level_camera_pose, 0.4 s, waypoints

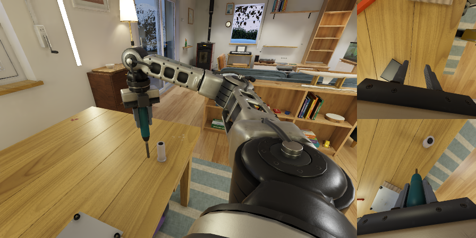R -120 275 462, 0 100 -1, 91 0 42, 31. L -421 390 -154, 0 100 0, 88 0 -47, 40. Base. Head -59 29. Camera 571, 0 49 87, 100 0 0
R470569366500600499591500542031 L395597212500600500588500453040 B500500500 E500500

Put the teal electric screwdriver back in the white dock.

R479573398500600500591500542021 E501500
